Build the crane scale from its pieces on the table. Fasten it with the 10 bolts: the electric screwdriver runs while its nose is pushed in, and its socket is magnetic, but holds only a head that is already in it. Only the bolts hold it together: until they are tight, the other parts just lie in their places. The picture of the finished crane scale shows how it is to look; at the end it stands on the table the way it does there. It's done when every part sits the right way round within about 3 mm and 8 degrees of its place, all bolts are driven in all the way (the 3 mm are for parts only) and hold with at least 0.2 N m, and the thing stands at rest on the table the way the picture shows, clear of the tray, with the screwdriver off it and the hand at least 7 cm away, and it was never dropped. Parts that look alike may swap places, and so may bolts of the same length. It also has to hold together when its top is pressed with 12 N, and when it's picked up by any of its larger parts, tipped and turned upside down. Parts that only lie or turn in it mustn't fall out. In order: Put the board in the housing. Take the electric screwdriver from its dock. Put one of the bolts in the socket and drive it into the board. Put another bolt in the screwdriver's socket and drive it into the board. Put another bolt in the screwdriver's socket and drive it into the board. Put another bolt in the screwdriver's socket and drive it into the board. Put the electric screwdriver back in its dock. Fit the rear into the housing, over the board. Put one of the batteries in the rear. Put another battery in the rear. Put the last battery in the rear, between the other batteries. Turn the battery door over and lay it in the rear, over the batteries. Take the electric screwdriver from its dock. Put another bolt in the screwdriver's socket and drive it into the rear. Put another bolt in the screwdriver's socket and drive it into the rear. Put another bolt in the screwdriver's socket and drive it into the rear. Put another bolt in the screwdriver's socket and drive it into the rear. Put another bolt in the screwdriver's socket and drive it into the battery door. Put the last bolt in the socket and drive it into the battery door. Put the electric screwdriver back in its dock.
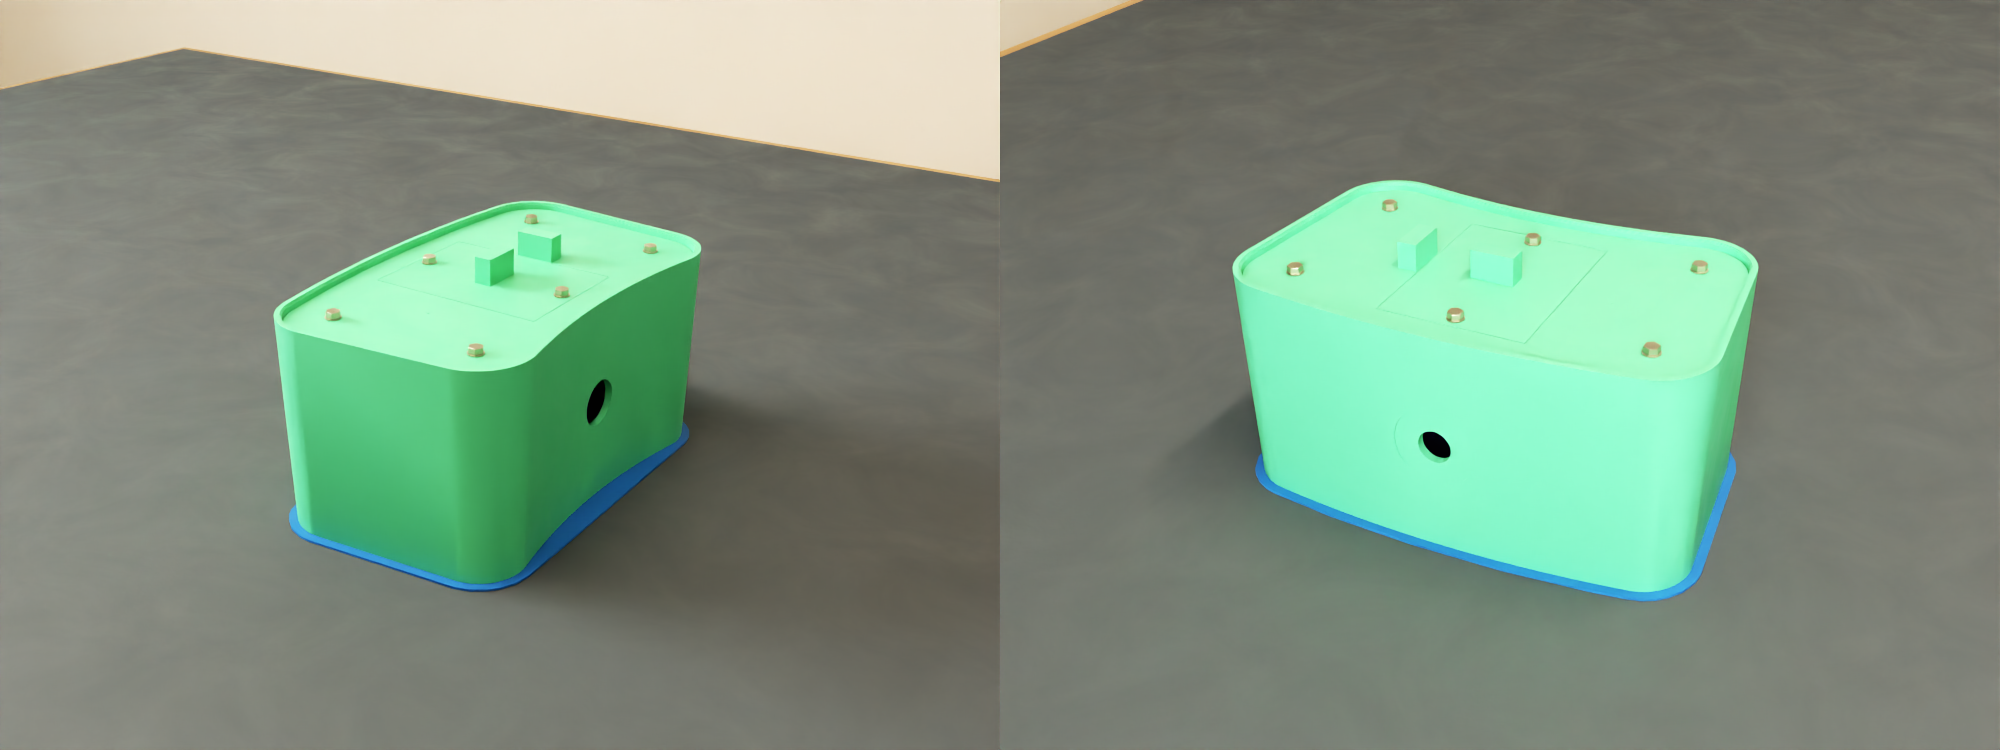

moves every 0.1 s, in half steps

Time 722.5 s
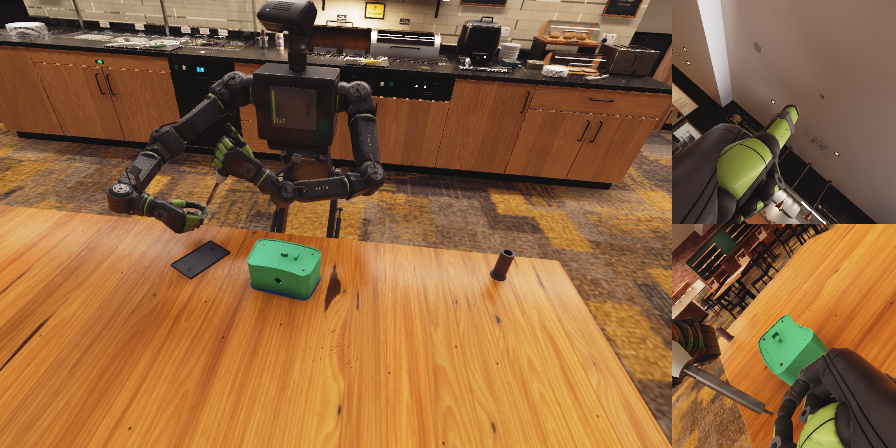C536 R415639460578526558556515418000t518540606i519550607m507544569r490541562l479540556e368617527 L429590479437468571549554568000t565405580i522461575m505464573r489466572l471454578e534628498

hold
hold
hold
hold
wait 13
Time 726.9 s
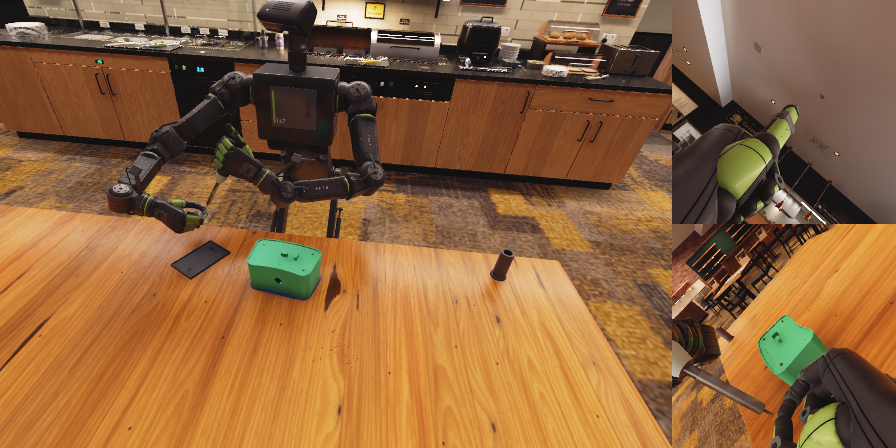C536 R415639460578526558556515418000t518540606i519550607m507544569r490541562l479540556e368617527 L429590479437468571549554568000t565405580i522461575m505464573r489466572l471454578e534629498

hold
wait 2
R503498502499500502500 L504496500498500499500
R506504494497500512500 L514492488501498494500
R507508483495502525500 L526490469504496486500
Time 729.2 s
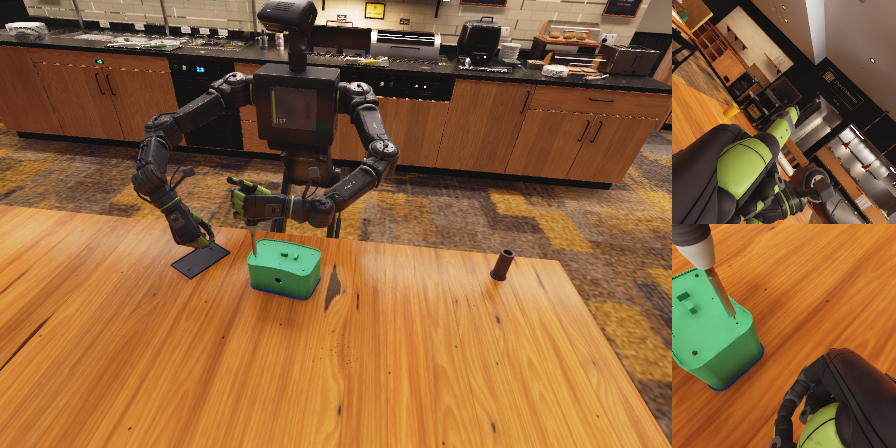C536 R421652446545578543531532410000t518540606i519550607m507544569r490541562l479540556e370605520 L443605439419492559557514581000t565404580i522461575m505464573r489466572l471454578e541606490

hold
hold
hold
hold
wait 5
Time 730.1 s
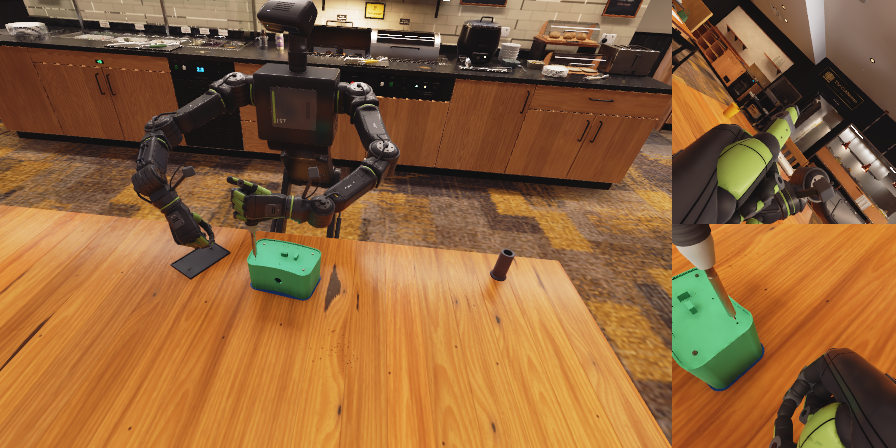C536 R421652446545578543531532410000t518540606i519550607m507544569r490541562l479540556e370605520 L443605439419492559557514581000t565404580i522461575m505464573r489466572l471454578e541606490

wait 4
L501498503
L498500503
L495504504
L495506504
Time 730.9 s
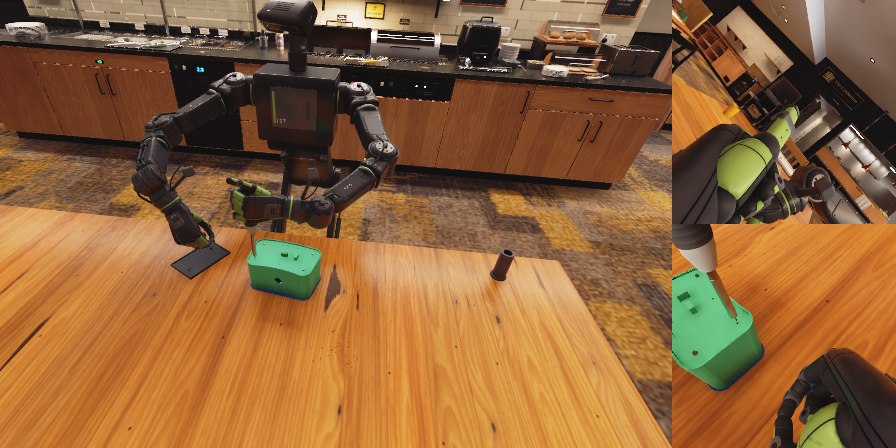C536 R421652446545578543531532410000t518540606i519550607m507544569r490541562l479540556e370605520 L442606439419492559557514581000t565404580i522461575m505464573r489466572l471454578e540606490

L501504503
L503502502
L506502501
L505502503
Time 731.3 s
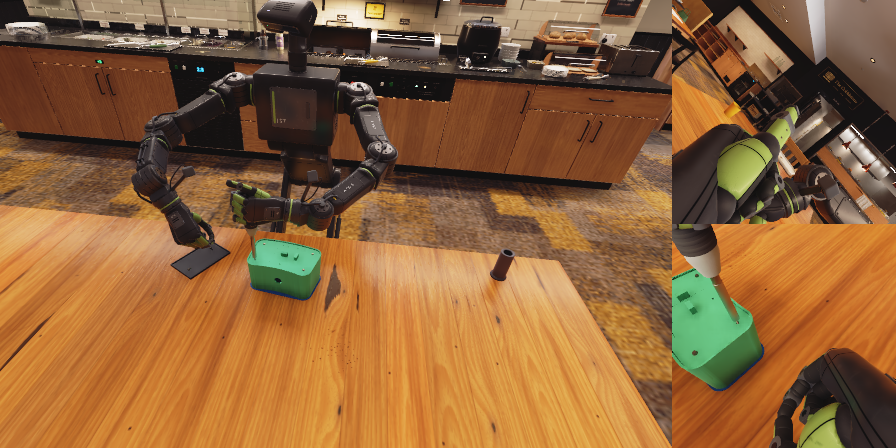C536 R421652446545578543531532410000t518540606i519550607m507544569r490541562l479540556e370605520 L442607439419492559557514581000t565404580i522461575m505464573r489466572l471454578e540607490

L503504502
L501496503
hold
hold
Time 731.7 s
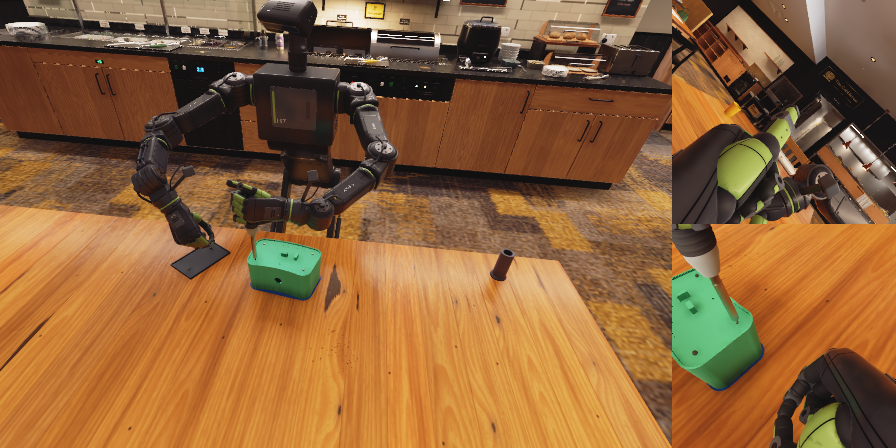C536 R421652446545578543531532410000t518540606i519550607m507544569r490541562l479540556e370605520 L442607439419492559557514581000t565404580i522461575m505464573r489466572l471454578e540607490

hold
hold
hold
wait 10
L502498504
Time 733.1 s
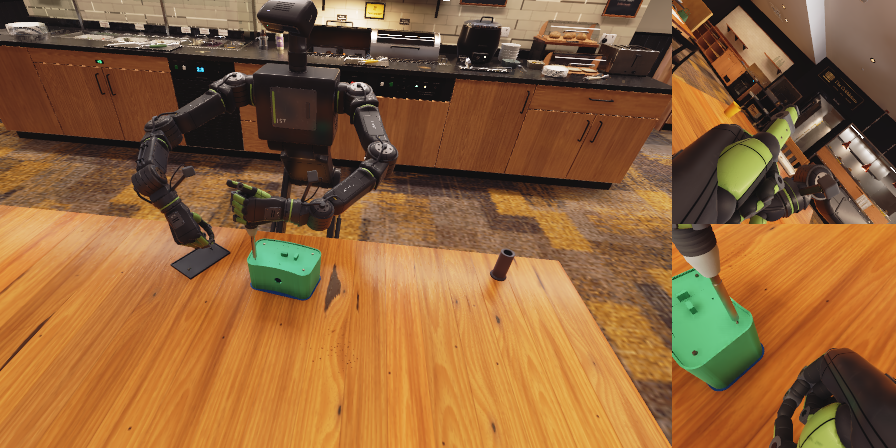C536 R421652446545578543531532410000t518540606i519550607m507544569r490541562l479540556e370605520 L442607439419492559557514581000t565404580i522461575m505464573r489466572l471454578e540607490

hold
L501498505
hold
L499498502
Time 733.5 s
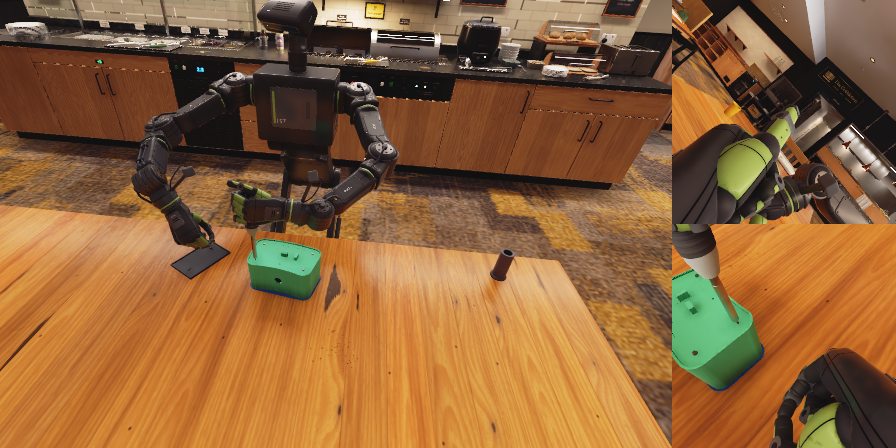C536 R421652446545578543531532410000t518540606i519550607m507544569r490541562l479540556e370605520 L442608439419492559557514581000t565404580i522461575m505464573r489466572l471454578e540607490

hold
L500498500
L504498500
hold
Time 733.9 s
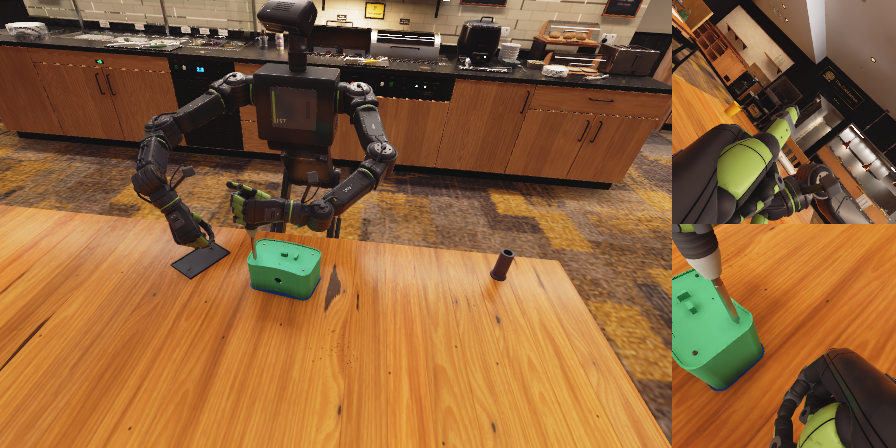C536 R421652446545578543531532410000t518540606i519550607m507544569r490541562l479540556e370605520 L442608439419492559557514581000t565404580i522461575m505464573r489466572l471454578e540607490

L505498503
L504498505
L502498504
hold
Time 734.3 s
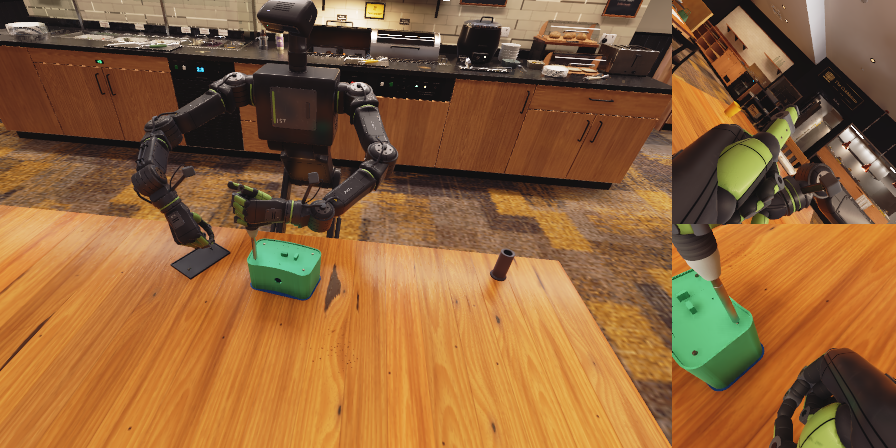C536 R421652446545578543531532410000t518540606i519550607m507544569r490541562l479540556e370605520 L443608439419492559557514581000t565404580i522461575m505464573r489466572l471454578e540608490

L498498503
hold
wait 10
L502496504
hold
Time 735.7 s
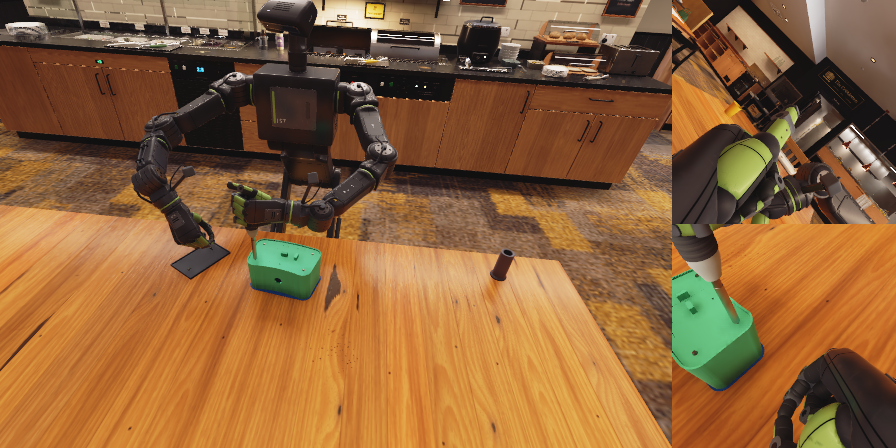C536 R421652446545578543531532410000t518540606i519550607m507544569r490541562l479540556e370605520 L442609439419492559557514581000t565404580i522461575m505464573r489466572l471454578e540608490

hold
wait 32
L501502503
L501506503
L501510503500500500500
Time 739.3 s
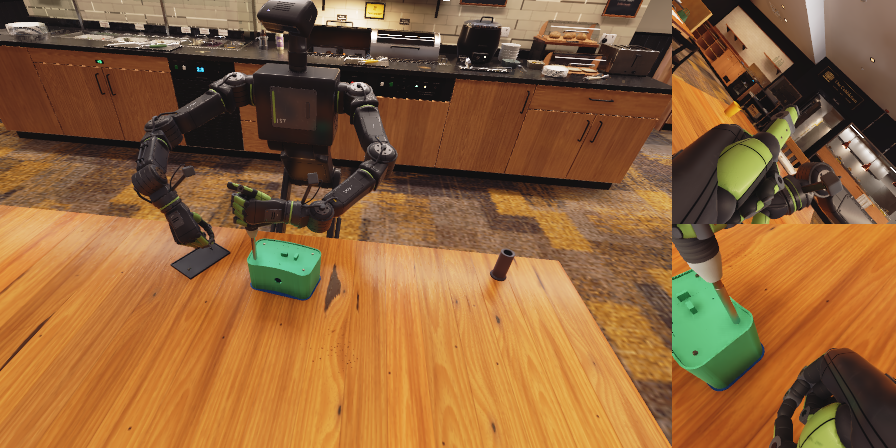C536 R421652446545578543531532410000t518540606i519550607m507544569r490541562l479540556e370605520 L442609439419492559557514581000t565404580i522461575m505464573r489466572l471454578e540608490

L502512501502500501500
L502510501
L501510503503500502500
hold
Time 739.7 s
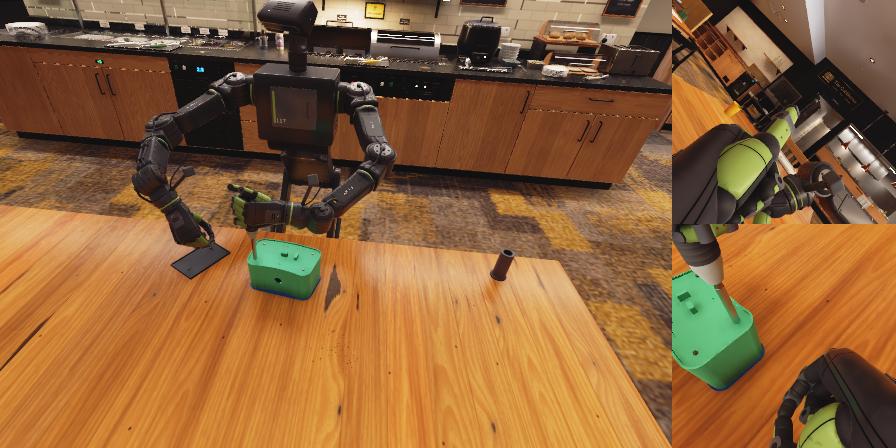C536 R421652446545578543531532410000t518540606i519550607m507544569r490541562l479540556e371605520 L442610439419492559557514581000t565404580i522461575m505464573r489466572l471454578e539609490

hold
hold
hold
R499498502500504500500
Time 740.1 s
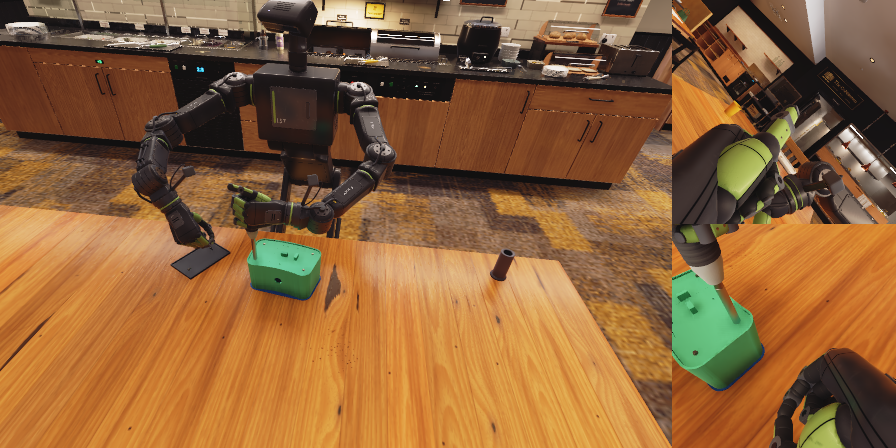C536 R421652446545578543531532410000t518540606i519550607m507544569r490541562l479540556e371605520 L442610439419492559557514581000t565404580i522461575m505464573r489466572l471454578e539609490

R492504502497528505500t500500499i500501500m499500502r500499501l500500501
R482512503493556512500t499497500i499506500r500500502l500500502 L501510503
R475512506492568514500t500495500i499509500m500499503r500499503
R477510507495570513500i499508501m500500502r500500502l500500502
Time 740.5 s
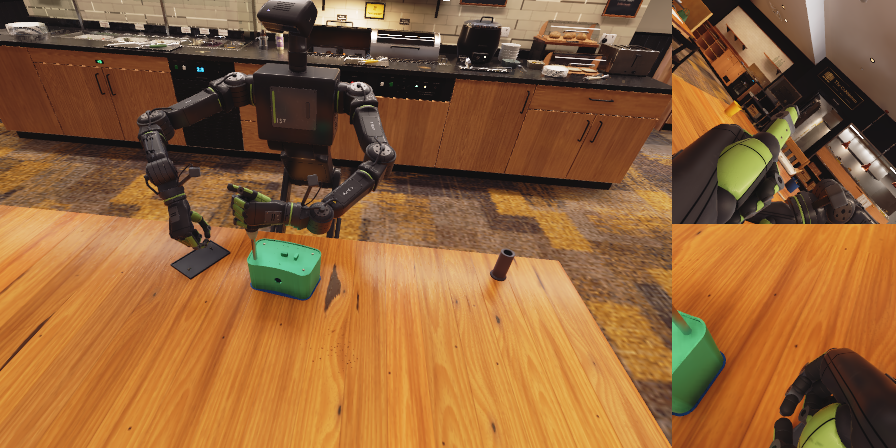C536 R417655446551584519489528405000t518537606i519557607m506543572r490541565l479540558e361604528 L442610439419492559557514581000t565404580i522461575m505464573r489466572l471454578e539609490

R481512505497572512500m500500502r500500502
R484512504499572513500m500501502r500500501l500499501 L503510502
R483512501502572515500t500499500l500499501
R481512500502572515500m500500501e520498477
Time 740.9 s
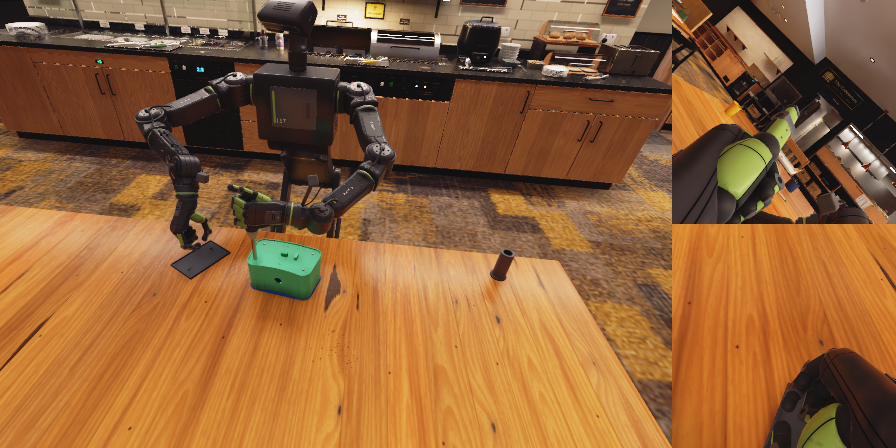C536 R413657446547588495445525421002t518535606i518560608m506544574r490541566l479539559e359602530 L442610439419492559557514581000t565404580i522461575m505464573r489466572l471454578e539609490

R484510500502572515500 L502510501e495518504
R484510500504572516500
R485514502507572516500e553508454
R483512501507572516500 L501510503
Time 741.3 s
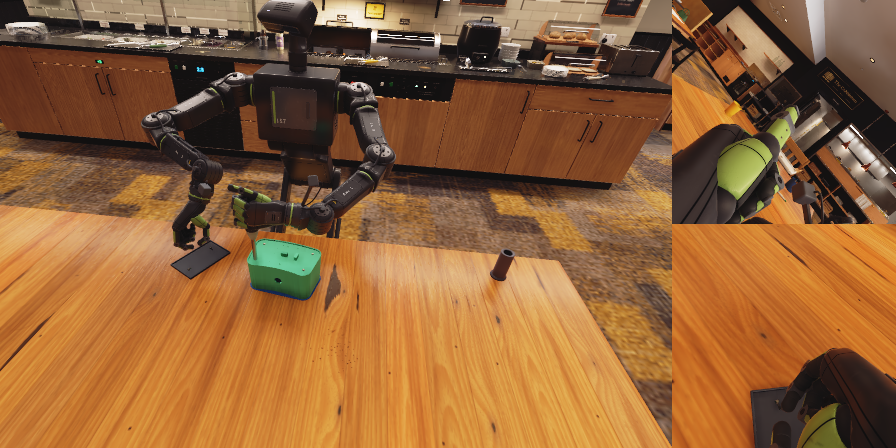C536 R408661445526593475407517468002t518534606i518560608m506543574r490540566l479539560e367604523 L442610439419492559557514581000t565404580i522461575m505464573r489466572l471454578e539610490

R484514500510572515500
R484516500511572513500
R485518498513572510500
R485522498514570508500e584510459
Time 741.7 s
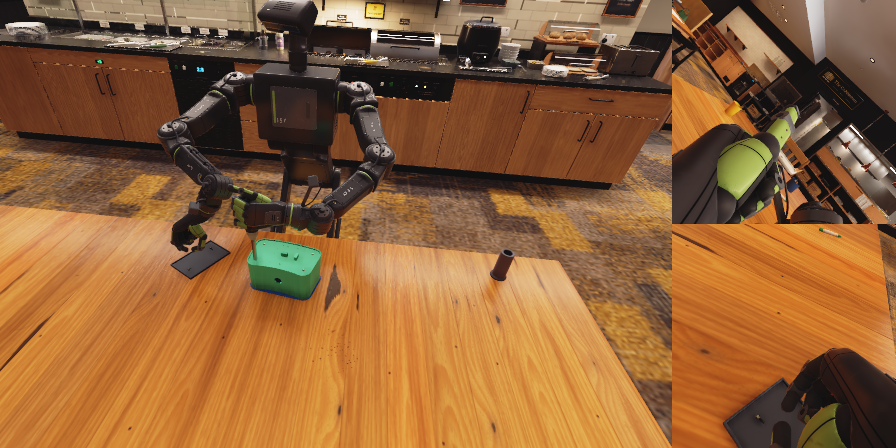C536 R403665444503597475403509523002t518534606i518560608m506543574r490540566l479539560e382607513 L442610439419492559557514581000t565404580i522461575m505464573r489466572l471454578e538610490

R489536498513558505500
R496546500508542502500
R499534502504522500500 L501510503
R499510502
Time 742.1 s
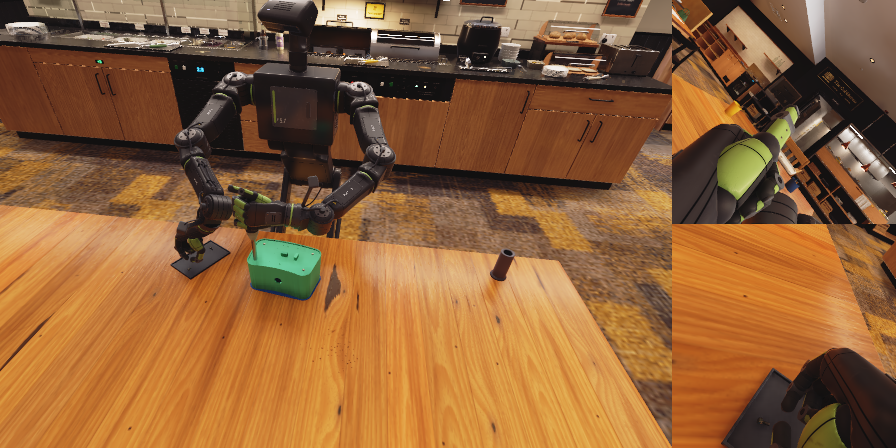C536 R402673444496598481412506547002t518534606i518560608m506543574r490540566l479539560e395610509 L442611439419492559557514581000t565404580i522461575m505464573r489466572l471454578e538610490

hold
hold
L501510503
hold
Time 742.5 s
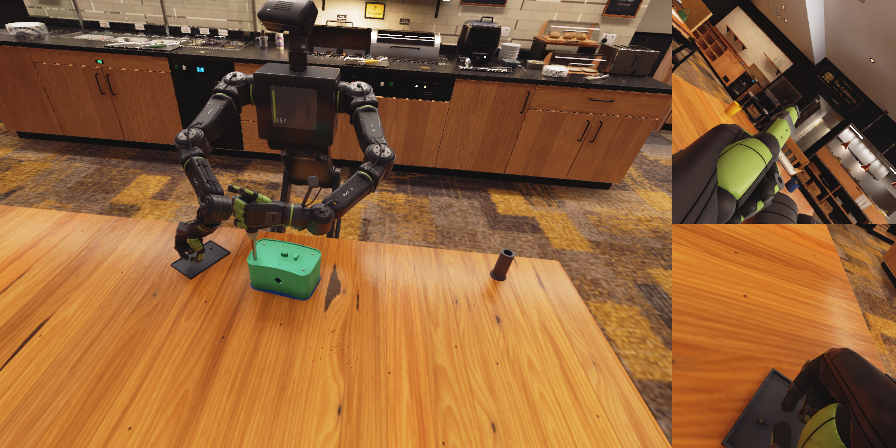C536 R402673444496598481412506547002t518534606i518560608m506543574r490540566l479539560e396610509 L442611439419492559557514581000t565404580i522461575m505464573r489466572l471454578e538610490

hold
L501510503
hold
hold
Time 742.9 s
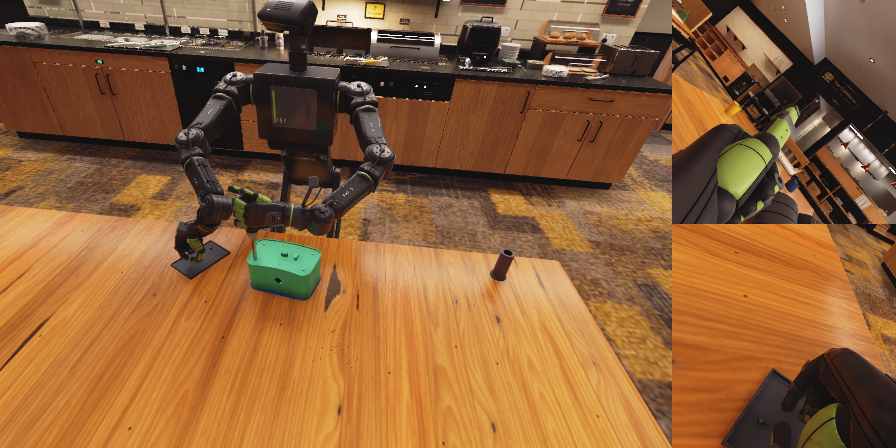C536 R402673444496598481412506547002t518534606i518560608m506543574r490540566l479539560e396610509 L442611439419492559557514581000t565404580i522461575m505464573r489466572l471454578e538610490

hold
L501510503
Li500500495
Lt499500500
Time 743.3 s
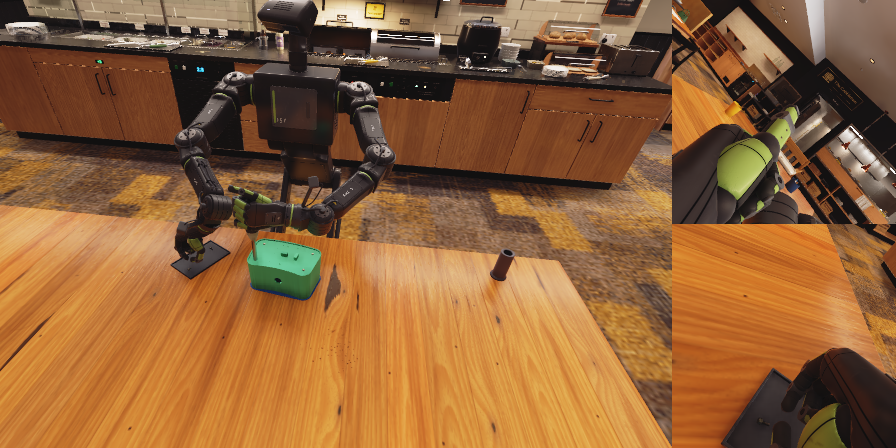C536 R402673444496598481412506547002t518534606i518560608m506543574r490540566l479539560e395610509 L442611439419492559557514581000t565404580i522461575m505464573r489466572l471454578e539610490

hold
L501506503503500499500
L501500503501500498500t498499500
L502472501t495497499
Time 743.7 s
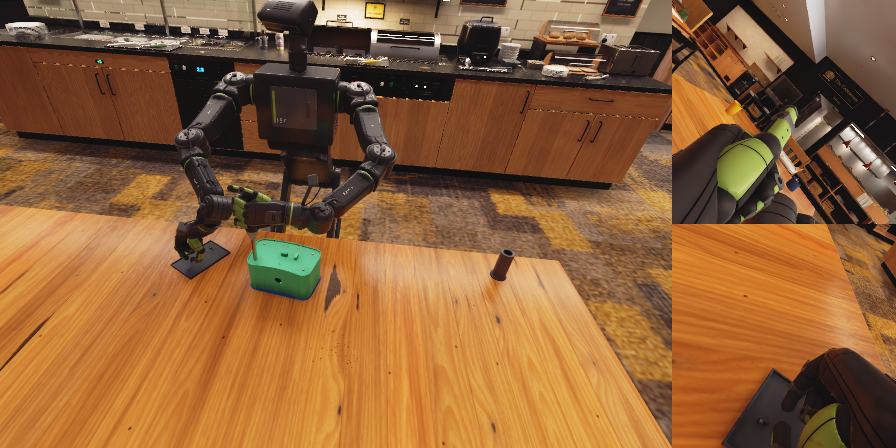C536 R402673444496598481412506547002t518534606i518560608m506543574r490540566l479539560e395610509 L442610439419493559558514581000t563404580i522461575m505465573r489466572l471454578e539609490

L503438499
L504434500t496498499
L501468505498500499500t497499499
Lt497499499
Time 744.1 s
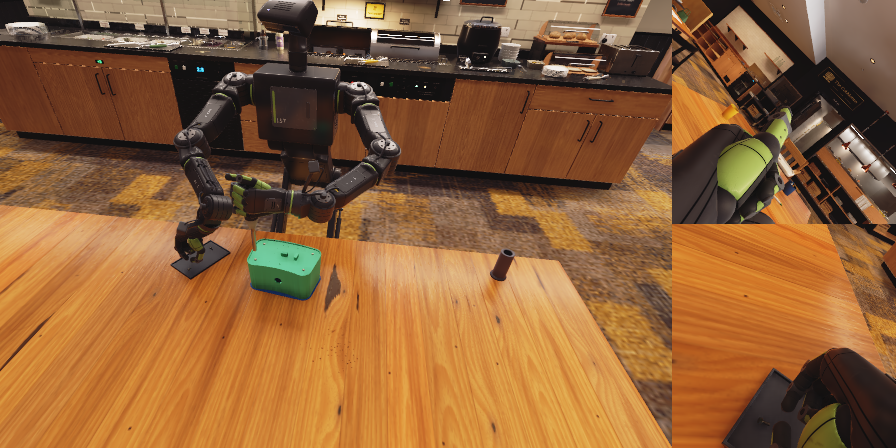C536 R402673444496598481412506547002t518534606i518560608m506543574r490540566l479539560e395610509 L443601439419492558557513581000t558401579i522461574m505465573r489466572l471454578e541604489

hold
Lt498499500
L501496503t498499500
hold
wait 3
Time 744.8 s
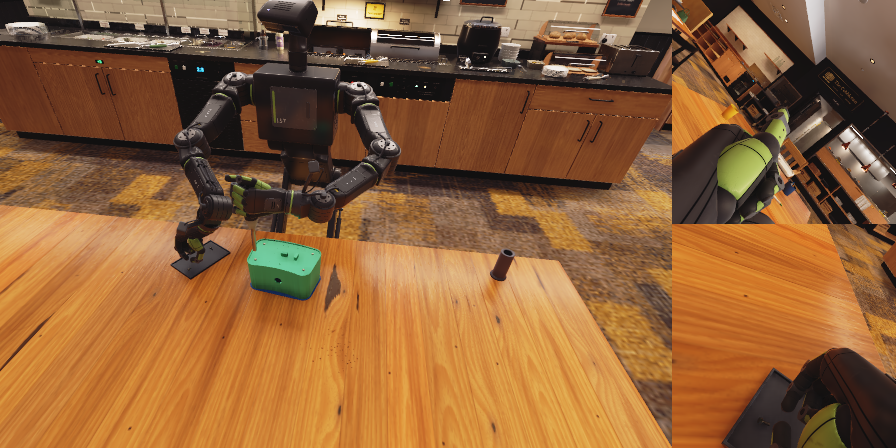C536 R402673444496598481412506547002t518534606i518560608m506543574r490540566l479539560e395610509 L443601438419492558557514581000t556400578i522461574m505465573r489466572l471454578e541604489

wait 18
R499500502501498503500
R498504499501492505500
R498506496501486505500
R497506498501484505500
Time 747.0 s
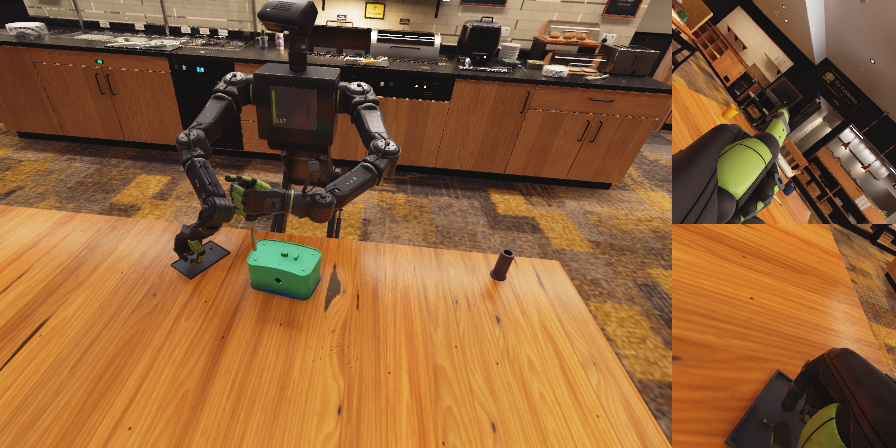C536 R401674443494598481409503542002t518534606i518560608m506543574r490540566l479539560e396611509 L443601438419492558557514581000t556400578i522461574m505465573r489466572l471454578e541604489

R497506498503484506500
R495506497503486506500
R498508499501492503500
R499508502
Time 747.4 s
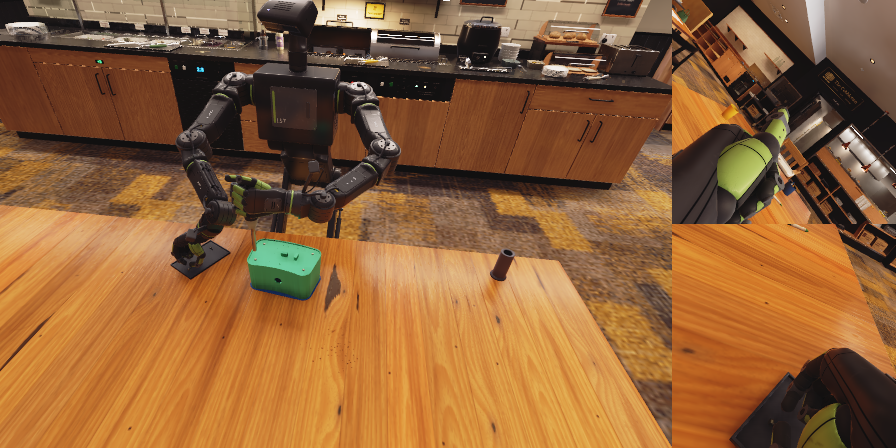C536 R400676442492598483406498533002t518534606i518560608m506543574r490540566l479539560e396611509 L443601438419492558557514581000t556400578i522461574m505465573r489466572l471454578e541604489

R501508503
R501508503
R500508504
R500508504
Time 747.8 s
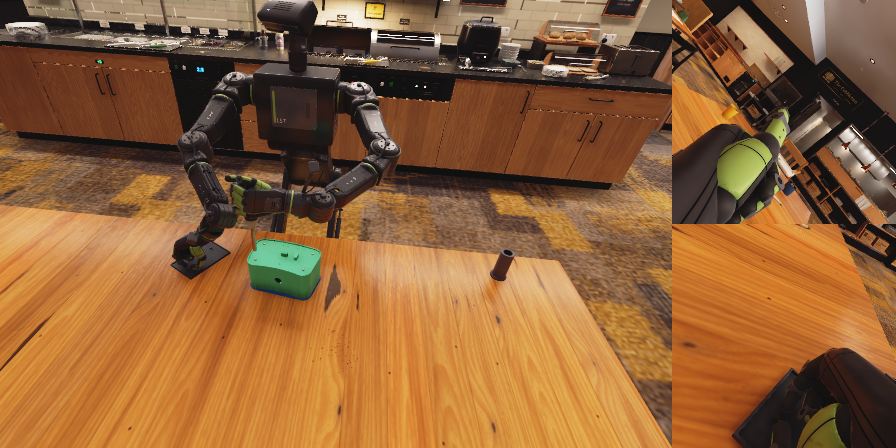C536 R400678442492598483406498533002t518534606i518560608m506543574r490540566l479539560e397613509 L443601438419492558557514581000t556400578i522461574m505465573r489466572l471454578e541604489

R501506503
R501506503
R501498503
hold
hold
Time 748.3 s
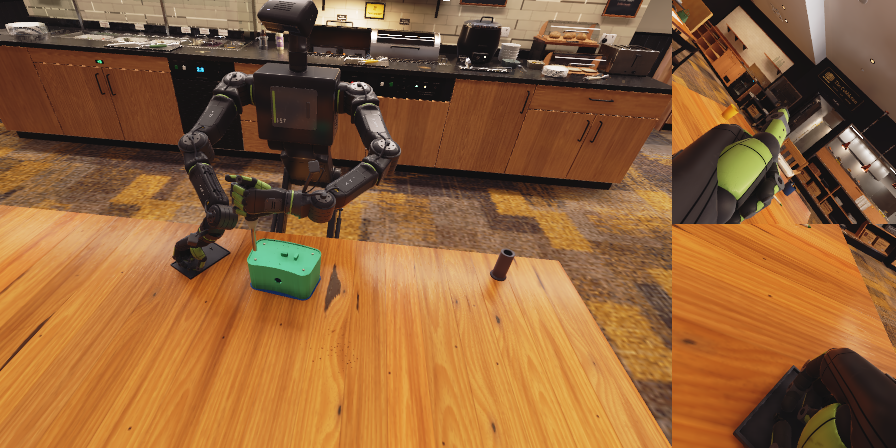C536 R401679442492598483406498533002t518534606i518560608m506543574r490540566l479539560e398613509 L443601438419492558557514581000t556400578i522461574m505465573r489466572l471454578e541604489

hold
hold
hold
hold
Ri499500500
hold
Rt499500501
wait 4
Ri500500499
Rt500499501
hold
Ri500500501
Ri500500501
hold
hold
Ri500498500
Rt500504500i501495500
Ri501495500
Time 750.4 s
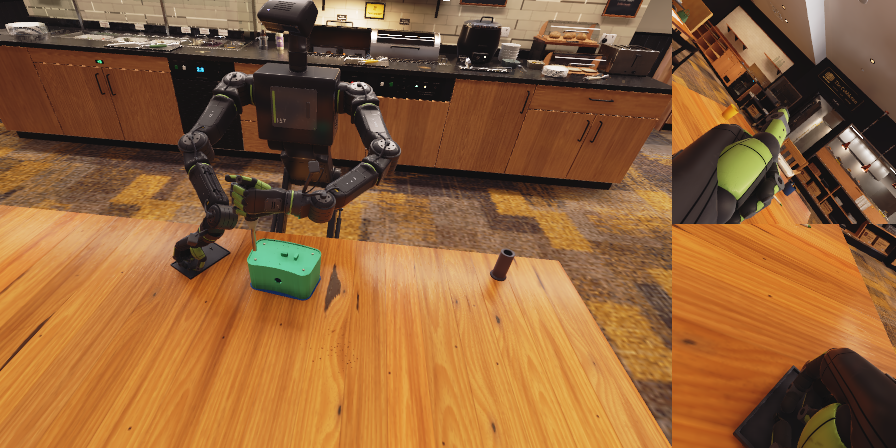C536 R401679442492598482406498533001t518535606i518558608m506543574r490540566l479539560e398613509 L443601438419492558557514581000t556400578i522461574m505465573r489466572l471454578e541604489

Ri501494500
Rt500502500i500495499
hold
Rt500498500
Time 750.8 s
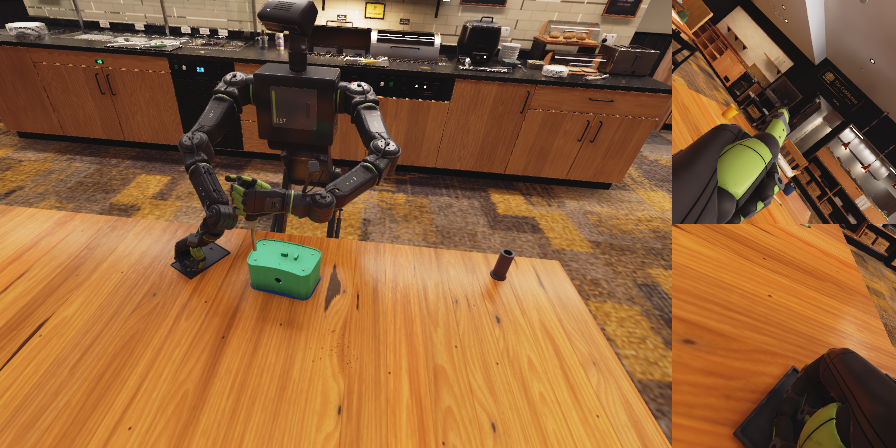C536 R401679442492598482406498533000t518539606i519552608m506543574r490540566l479539560e398613509 L443601438419492558557514581000t556400578i522461574m505465573r489466572l471454578e541604489

Rt500499499i500498499m500500499r500500499l500500499
R499500502m500500497r500500498l500501498
Ri500498499r500500497
Rm500500498l500500498
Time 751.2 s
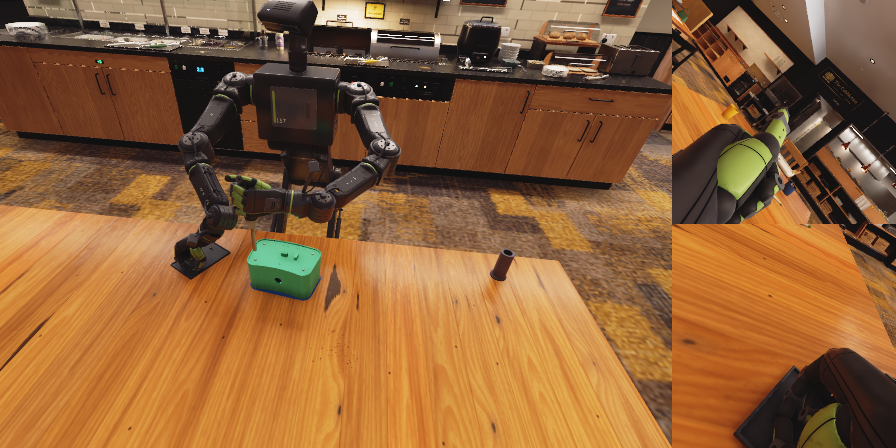C536 R400680442492598482406498533000t518538605i519551607m506543572r490541564l479540558e398613509 L443601439419492559557514581000t556400578i522461574m505465573r489466572l471454578e541604489

Rt500501500
Rm500500499
R501500503
hold
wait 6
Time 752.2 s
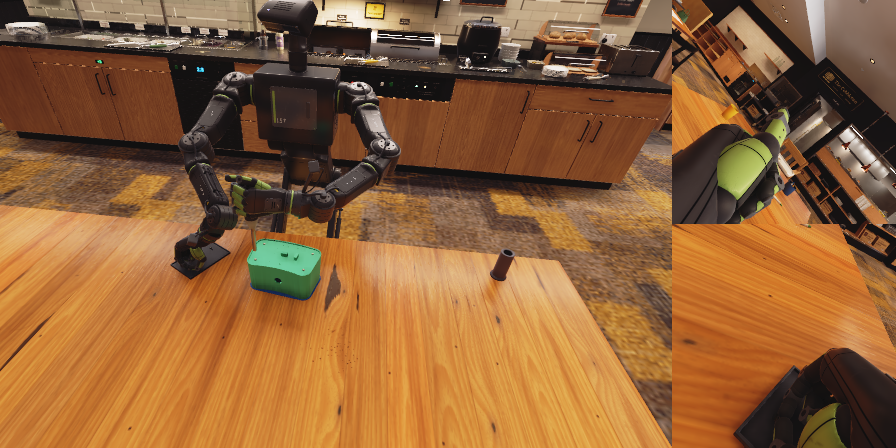C536 R400680442492598482406498533000t518538605i519551607m507543571r490540563l478539557e398613509 L443601438419492558557514581000t556400578i522461574m505465573r489466572l471454578e541604489

Re522566522
hold
hold
hold
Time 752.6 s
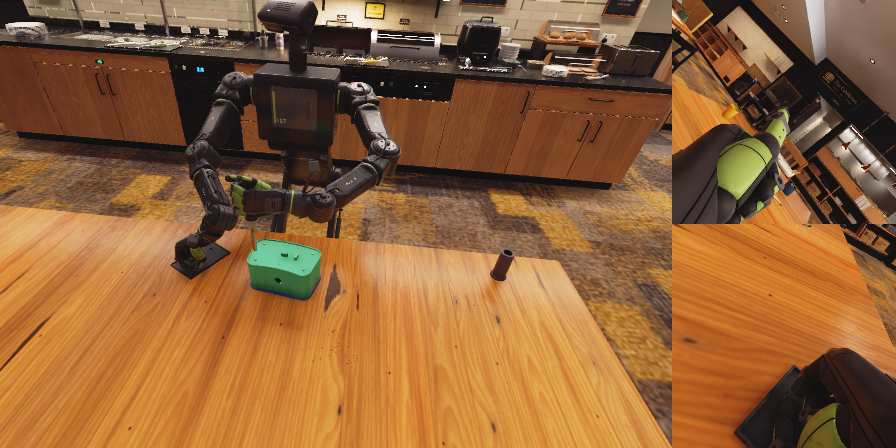C536 R401680442493598483406499533000t518538605i519551607m507543570r490540563l478539557e400622512 L443601438419492558557514581000t556400578i522461574m505465573r489466572l471454578e541604489

hold
hold
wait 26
R498486503501498498500 L496494514498500503500
R497462505502496497500 L488488537494502510500
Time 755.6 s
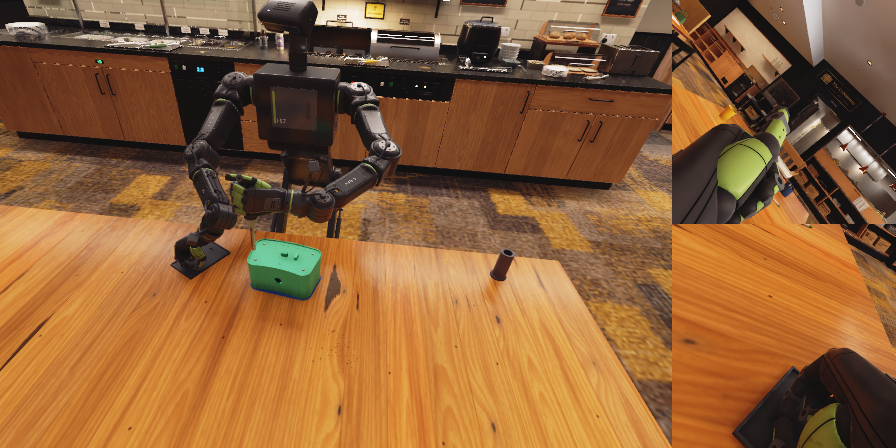C536 R401678442493598483405499532000t518538606i519551607m507543570r490540563l478539557e399621512 L442601440420491559557516581000t556400578i522461574m505465573r489466572l471454578e542605490

R497446505508490486500 L480482560492504518500
R496454507520480466500 L473478577490506524500m500498495
R495468509528470454500 L471478585488508528500
R495480509525466450500 L470476589489508531500
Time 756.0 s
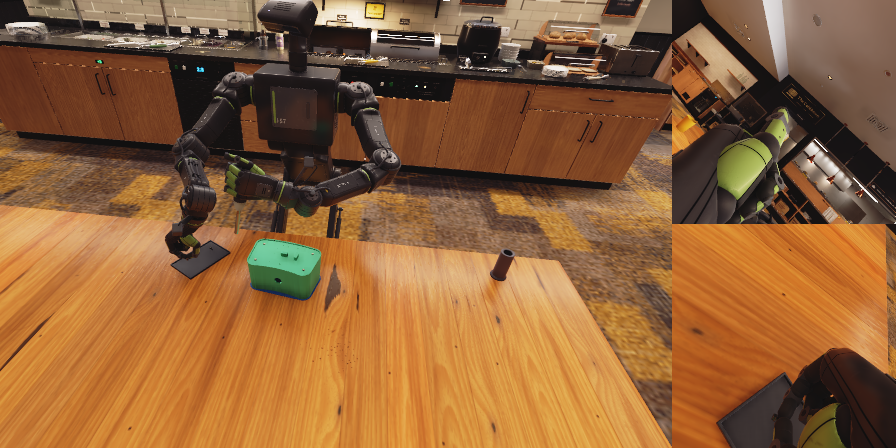C536 R401669444521598500404521517000t518538606i519551607m507543570r490540563l478539557e391617513 L437596457425480564556533576000t556400578i522461574m505465573r489466572l471454578e543614493

R497486510519464448500 L470476589489506531500
R500486512508460447500 L470474589489506531500
R501486514497458447500 L473474584488508528500
R500488516488460449500 L479480571489506522500
